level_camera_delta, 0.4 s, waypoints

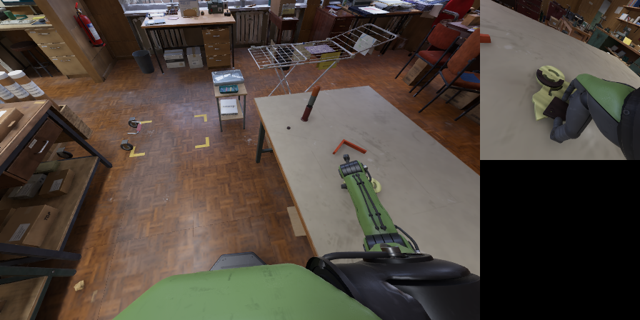R 535 700 334, 5 99 14, 96 -1 -27, 24, tips 15 20 107, 17 73 107, 6 45 63, -10 43 55. Base. Head -5 54. Camera 1467, 0 81 59, 100 0 0

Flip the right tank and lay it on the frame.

R500500500500500500503t498497500i500502500m500500501r500500500 B500500500
